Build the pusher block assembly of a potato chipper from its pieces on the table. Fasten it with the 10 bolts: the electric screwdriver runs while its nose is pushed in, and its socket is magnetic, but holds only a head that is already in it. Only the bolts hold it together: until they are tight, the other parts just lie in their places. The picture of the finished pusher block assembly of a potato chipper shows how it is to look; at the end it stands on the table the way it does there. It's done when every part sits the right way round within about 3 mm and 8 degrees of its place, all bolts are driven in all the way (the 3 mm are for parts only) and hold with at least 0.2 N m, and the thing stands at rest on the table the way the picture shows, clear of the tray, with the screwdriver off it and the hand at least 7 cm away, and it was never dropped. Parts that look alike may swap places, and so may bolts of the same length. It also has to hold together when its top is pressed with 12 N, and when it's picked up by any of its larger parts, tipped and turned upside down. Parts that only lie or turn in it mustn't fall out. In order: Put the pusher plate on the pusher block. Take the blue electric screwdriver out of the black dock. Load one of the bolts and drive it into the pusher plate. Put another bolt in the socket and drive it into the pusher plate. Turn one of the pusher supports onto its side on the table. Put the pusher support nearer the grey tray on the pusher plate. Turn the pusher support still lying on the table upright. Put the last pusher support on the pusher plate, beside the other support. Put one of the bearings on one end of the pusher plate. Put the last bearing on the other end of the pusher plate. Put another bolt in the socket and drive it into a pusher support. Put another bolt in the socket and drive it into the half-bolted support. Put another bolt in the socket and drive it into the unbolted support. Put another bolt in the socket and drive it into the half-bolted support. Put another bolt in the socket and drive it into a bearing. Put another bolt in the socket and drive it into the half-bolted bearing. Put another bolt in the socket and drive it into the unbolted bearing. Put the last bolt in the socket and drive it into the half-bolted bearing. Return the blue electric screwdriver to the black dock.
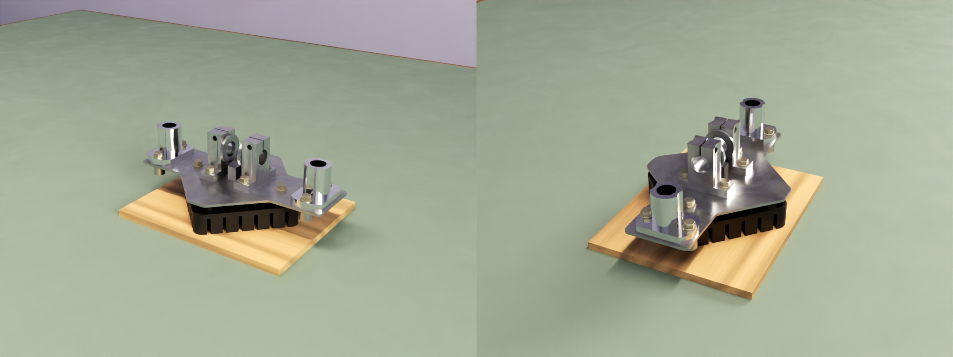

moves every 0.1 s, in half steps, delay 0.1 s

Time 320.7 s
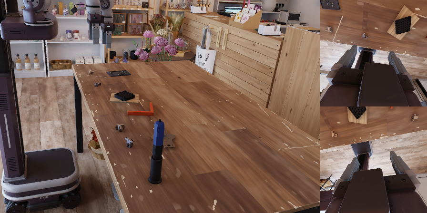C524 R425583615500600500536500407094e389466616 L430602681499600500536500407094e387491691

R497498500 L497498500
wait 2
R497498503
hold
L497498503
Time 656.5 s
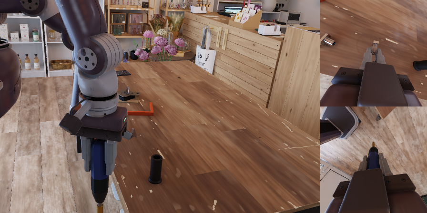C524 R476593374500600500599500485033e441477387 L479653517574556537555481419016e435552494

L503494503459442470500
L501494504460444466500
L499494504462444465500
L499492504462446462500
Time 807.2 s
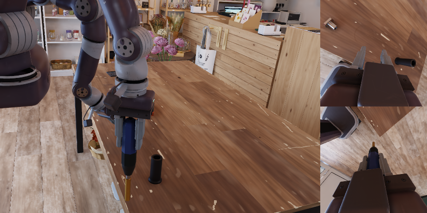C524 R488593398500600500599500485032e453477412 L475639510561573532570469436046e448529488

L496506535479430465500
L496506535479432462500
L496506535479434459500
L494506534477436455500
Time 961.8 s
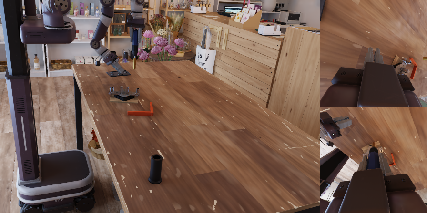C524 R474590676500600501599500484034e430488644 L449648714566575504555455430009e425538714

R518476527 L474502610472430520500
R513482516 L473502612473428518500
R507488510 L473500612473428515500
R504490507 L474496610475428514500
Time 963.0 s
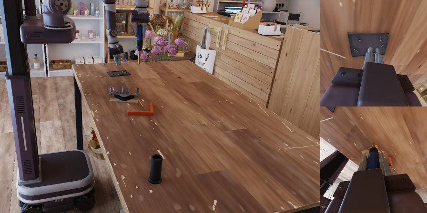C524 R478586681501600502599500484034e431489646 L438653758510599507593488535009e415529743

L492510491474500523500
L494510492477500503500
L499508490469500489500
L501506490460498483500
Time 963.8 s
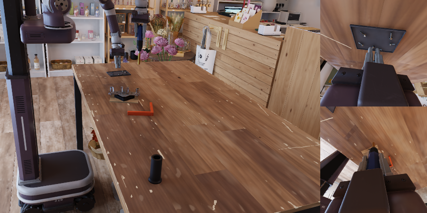C524 R478586682501600502599500484034e431489646 L438658755513593465593501536009e408541754

hold
L497500497
hold
hold
hold
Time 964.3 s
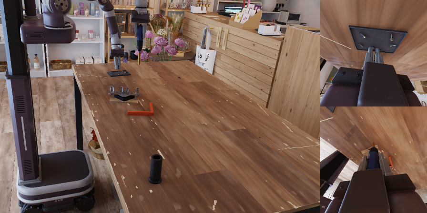C524 R478586681501600502599500484034e431489646 L438658755514592464593500536009e408543755

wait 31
L500500494
L501502490
L504504482
L507506470
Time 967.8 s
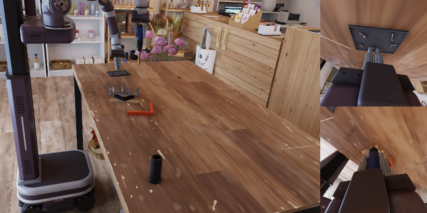C524 R478586681501600502599500484034e431489646 L439659753514592464593501536009e409543754

L510510465
L510514467
L507516476
L501518487
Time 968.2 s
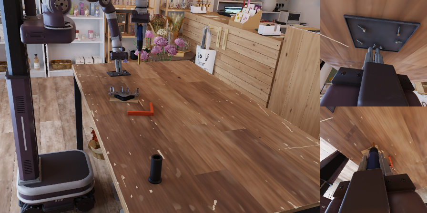C524 R478586681501600502599500484034e431489646 L441662747513592464593501536009e411545750

L500516494
L500510497
L499504496
hold
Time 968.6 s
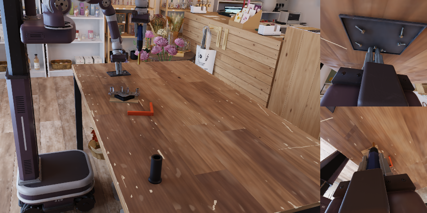C524 R478586681501600502599500484034e431489646 L441665746513592464593501536009e411548750

L499498499
hold
L499498499500500500503
L499498499500500500503
hold
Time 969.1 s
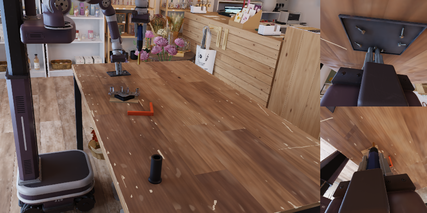C524 R478586681501600502599500484034e431489646 L441666746513592464593501536012e411548750

L499498499503500500496
L497500500504500501500
L496500501507500504500
L494500503514500509500
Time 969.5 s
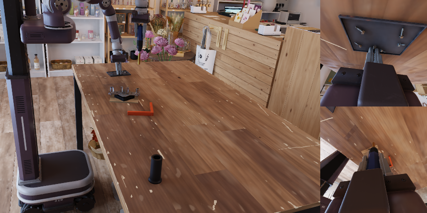C524 R478586681501600502599500484034e431489646 L441666747513593466593501536005e412548749

L492502506521500510500
L490502510524500510500
L490504510525500509500
L493502510523500506500
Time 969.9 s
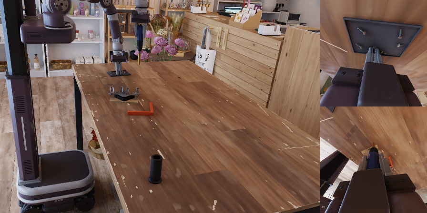C524 R478586681501600502599500484034e431490646 L440666748506598481593502537005e416545745

L494502506514500503500
L497502503507500501500
hold
hold
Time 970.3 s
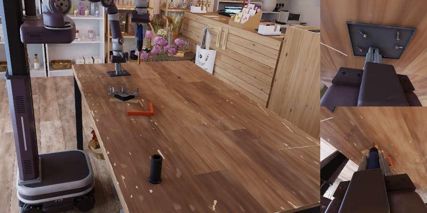C524 R478586681501600502599500484034e431490646 L439667750504599490593500537005e417544743

hold
hold
L497500500500500500495
hold
hold
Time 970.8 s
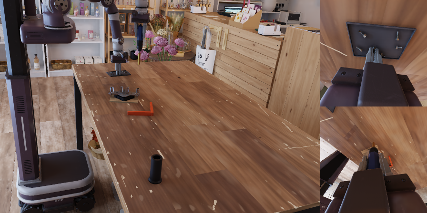C524 R478586681501600502599500484034e431490646 L439667750504599490593500536003e417544743

hold
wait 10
L497490497
L497478497
L497468500503500503500
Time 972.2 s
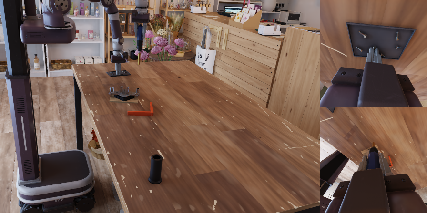C524 R478586681501600502599500484034e431490646 L439666750504599490593500537003e417542743

L497464500507500507500
L497464500511500509500
L497466500513500507500
L500468503518500490500
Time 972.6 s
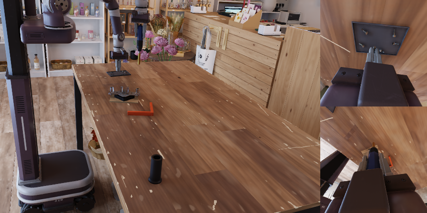C524 R478586681501600502599500484034e431489646 L439658750499600496593502537003e419534740

L508470503523500466500
L511472503527500453500e500470497
Re503504500 L510472504527500453500
L511476494523508466500
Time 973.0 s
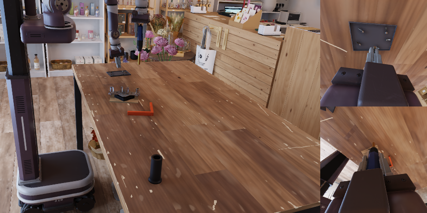C524 R478586681501600502599500484034e431489646 L441652752522597513590474535003e419528739

L511482475517520480500
L523482455520538486500
L531490438525552483500
L536490425533560479500
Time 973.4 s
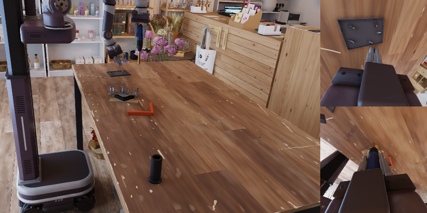C524 R478586681501600502599500484034e431490646 L445649745541589520589456511003e421529732

L536486419535562476500
L538486419535562476500
L543488418537562475500
L545486415540562472500
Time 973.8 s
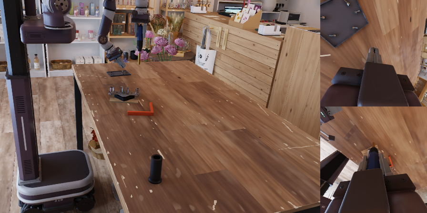C524 R478586681501600502599500484034e431490646 L453646729563576518575447461003e425535720

L544486414542560469500
L543484415542556469500
L540486415544554468500
L538486414547550465500
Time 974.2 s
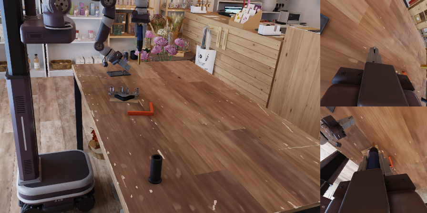C524 R478586681501600502599500484034e431490646 L463643711583556507538454420003e427545707

L536486414548548463500
L537484410548544461500
L537484410548540461500
L533484417538530468500e499540450
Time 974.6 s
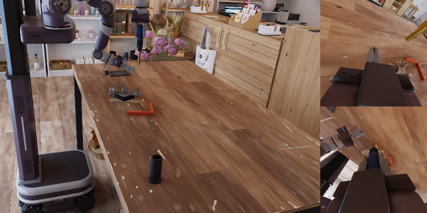C524 R478586681501600502599500484034e431490646 L472641693594532492498481402003e425555695

Re504502501 L528486429527522476500
L520488449516512484500
L511486469
L503496486
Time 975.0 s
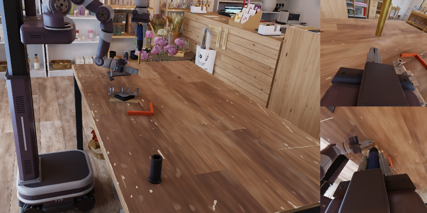C524 R478586681501600502599500484034e431490646 L477638679597519483483500401003e425558687

hold
hold
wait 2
L497498500
hold
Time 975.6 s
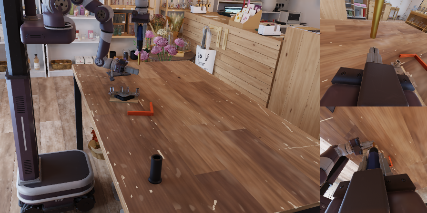C524 R478586681501600502599500484034e431490646 L478638678597519483483500401003e425558687

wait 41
R497502497
R497508494
R497516489
R497520486
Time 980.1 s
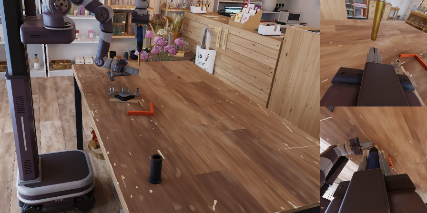C524 R478589680501600502599500484034e432490646 L478638678597519483483500401003e425558687

R496518490
R496512496
R496506499 L497496500
R497504500
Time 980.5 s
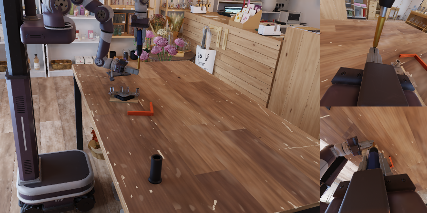C524 R477593679500600502599500484034e433492646 L478637678597519483483500401003e425558687

R497502500
R497500500
hold
hold
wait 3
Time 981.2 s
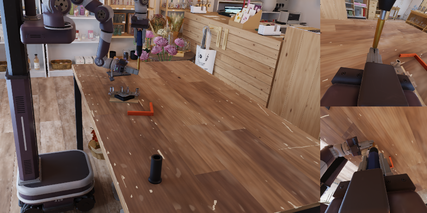C524 R478593679501600502599500484034e433492646 L478637678597520483483500401003e425558687

hold
R497496500
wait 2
R497496503
R497498503
R497500500
R499506499
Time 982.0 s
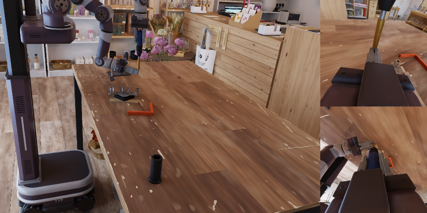C524 R477593679500600502599500484034e433492646 L478638678597520484483500401003e425558687

R499508499
R497508500
R497508500
hold
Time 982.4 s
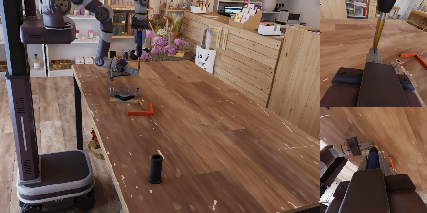C524 R478595679500600502599500484034e433493647 L478638678597520483483500401002e425558687

hold
R496496501
R496492501
hold
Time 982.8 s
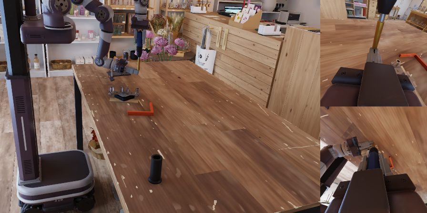C524 R478594679501600501599499485034e433493647 L478637678597520484483500401002e425558687

hold
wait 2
L497498500501500499522
L497498500500500500500
hold
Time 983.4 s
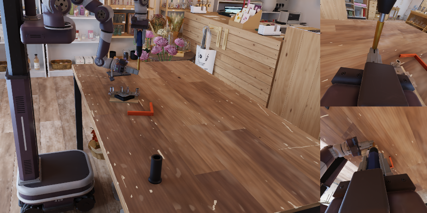C524 R477594679500600502599500484034e433493646 L478637678597519484483500401024e425558687

hold
hold
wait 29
R497494500 L496498501
R497492500 L492500503
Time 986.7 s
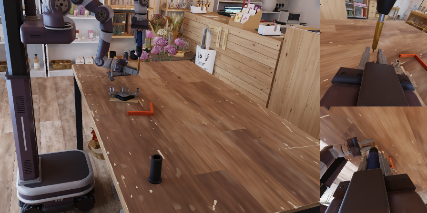C524 R477594679500600502599500484034e433493646 L478637678597520483483500401024e425558687

R497488497 L480504497503504503483
R497486497 L466510486504508510500
R493488487 L455516463507514521500
R489494472 L445526436510524533500
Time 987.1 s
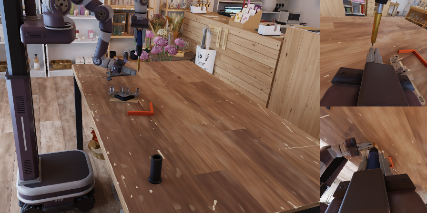C524 R477593678501600502599500484034e432491645 L471640675594528479478501403004e425556685

R483504446 L442532422513530538500
R478512424 L449536421514532540500
R472518409 L465536436513526533500
R468522408 L480536458508516523500
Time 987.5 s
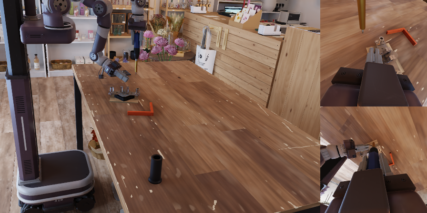C524 R473596663501600503599499485034e431488638 L462647660577553465458501409004e424549677

R466526412 L493534476504510513500
R469526421 L504528490
R475528435 L506524497
R480534452 L504518499
